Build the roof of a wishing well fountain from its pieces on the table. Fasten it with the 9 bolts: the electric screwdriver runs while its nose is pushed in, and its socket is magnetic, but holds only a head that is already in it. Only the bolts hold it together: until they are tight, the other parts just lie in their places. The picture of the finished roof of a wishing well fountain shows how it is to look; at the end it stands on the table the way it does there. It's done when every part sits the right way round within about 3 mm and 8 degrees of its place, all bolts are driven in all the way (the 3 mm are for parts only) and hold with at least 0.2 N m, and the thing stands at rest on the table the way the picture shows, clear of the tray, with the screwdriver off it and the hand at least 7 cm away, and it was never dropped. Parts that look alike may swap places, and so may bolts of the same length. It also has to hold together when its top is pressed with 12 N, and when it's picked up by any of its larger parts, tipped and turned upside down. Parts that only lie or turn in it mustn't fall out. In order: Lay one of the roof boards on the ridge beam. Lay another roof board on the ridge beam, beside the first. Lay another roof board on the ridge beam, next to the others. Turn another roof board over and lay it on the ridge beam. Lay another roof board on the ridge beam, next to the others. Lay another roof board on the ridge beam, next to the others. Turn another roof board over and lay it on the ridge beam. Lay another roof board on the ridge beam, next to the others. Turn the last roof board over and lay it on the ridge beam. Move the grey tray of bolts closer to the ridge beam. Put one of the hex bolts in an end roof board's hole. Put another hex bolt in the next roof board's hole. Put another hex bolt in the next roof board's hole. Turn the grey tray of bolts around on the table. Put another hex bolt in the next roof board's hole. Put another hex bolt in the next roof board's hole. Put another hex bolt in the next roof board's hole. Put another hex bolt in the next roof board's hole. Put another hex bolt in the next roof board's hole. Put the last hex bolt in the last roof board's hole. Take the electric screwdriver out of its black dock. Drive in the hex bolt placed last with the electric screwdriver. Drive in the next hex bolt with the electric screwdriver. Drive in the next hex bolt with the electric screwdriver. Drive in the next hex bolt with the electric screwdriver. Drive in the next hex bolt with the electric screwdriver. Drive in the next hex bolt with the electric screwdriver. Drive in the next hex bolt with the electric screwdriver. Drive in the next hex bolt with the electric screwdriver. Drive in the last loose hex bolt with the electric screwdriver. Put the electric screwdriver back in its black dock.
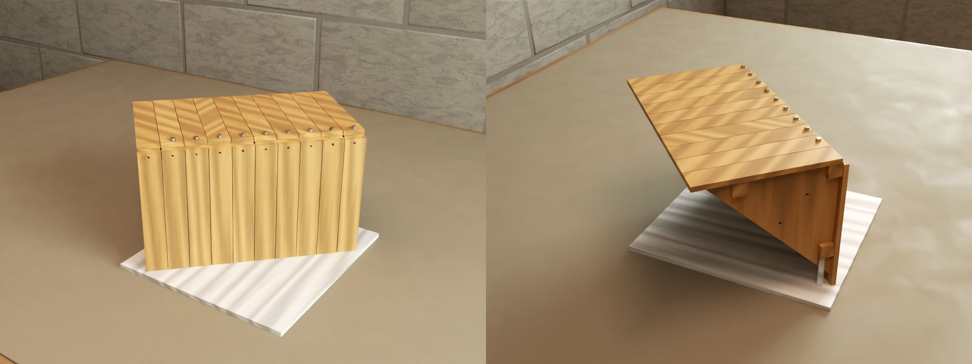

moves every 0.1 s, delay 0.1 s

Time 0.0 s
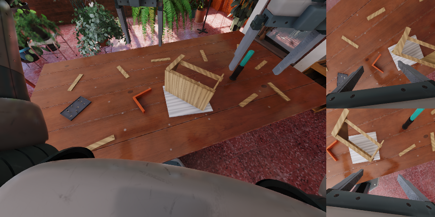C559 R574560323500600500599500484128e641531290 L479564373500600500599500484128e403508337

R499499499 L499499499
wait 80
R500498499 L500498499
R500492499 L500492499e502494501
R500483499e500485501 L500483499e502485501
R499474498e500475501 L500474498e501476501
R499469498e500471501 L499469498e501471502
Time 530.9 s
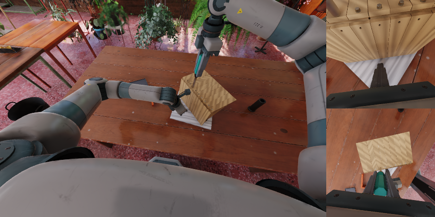C559 R542591357500600500510500401028e614544317 L536657343546586522544499410000e421599339

R500488500e500482498
R499487501e498481499
R497490504e495481501
R494494510e492483503
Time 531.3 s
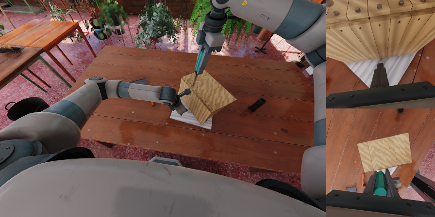C559 R542587357500600500510500401028e614537317 L536656343546586522545499410000e421599339

R492498515
R492501515
R494503512
R496502507 L498511499
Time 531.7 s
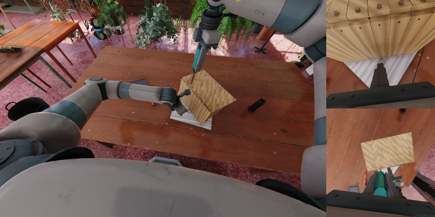C559 R540588362500600500510500401028e611535318 L536657343546586522544499410000e421599339

hold
hold
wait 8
R500501500
R500504500
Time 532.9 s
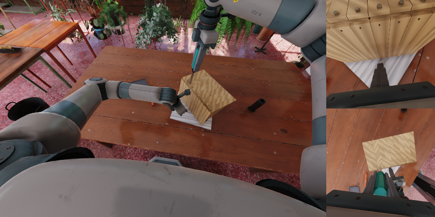C559 R539588363500600500510500401028e610536319 L536657343547586522544499410000e421599339

R500507499
R500508499
R500509499
hold
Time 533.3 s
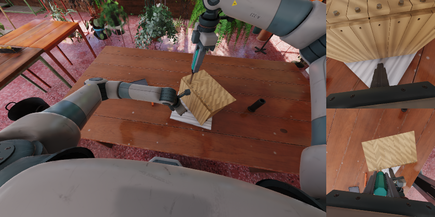C559 R539590363500600501510501401028e610537319 L536657343547586523544499410000e421599339

hold
R500505500
R500506500
hold
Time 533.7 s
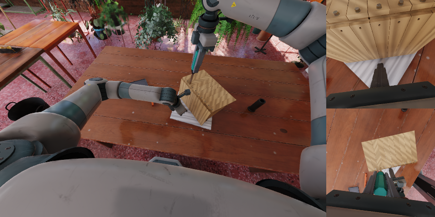C559 R539591363500600501510501401028e610537319 L536657343547586523544499410000e421599339

R501506500
R501507500
hold
hold
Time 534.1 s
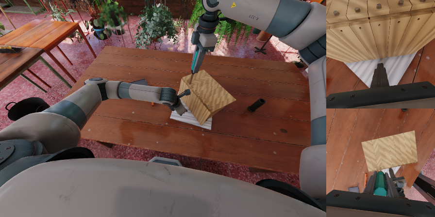C559 R539591363500600501510501401028e610537319 L536657343547586523544500410000e421599339

hold
R500507500
hold
hold
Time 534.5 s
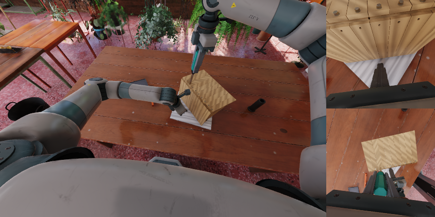C559 R539591363500600500510500401028e610537319 L536657343547586523544500410000e421599339

hold
hold
R500507500
hold
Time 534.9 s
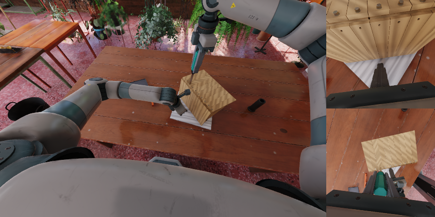C559 R539591363500600500510500401028e610538320 L536657343547586523544499410000e421599339

hold
R501507500
hold
R501507500
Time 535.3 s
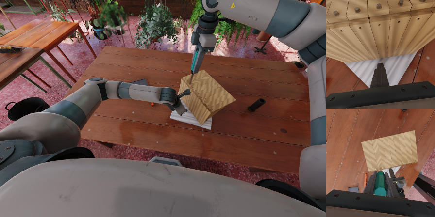C559 R539591363500600500510500401028e610538320 L536657343547586523544499410000e421599339

hold
R500507500
hold
R500507500
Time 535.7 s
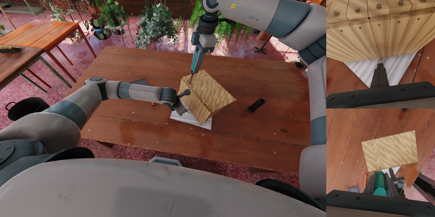C559 R539592363500600500510500401028e610538320 L536657343547586523544500410000e421599339

hold
hold
R500507500
hold
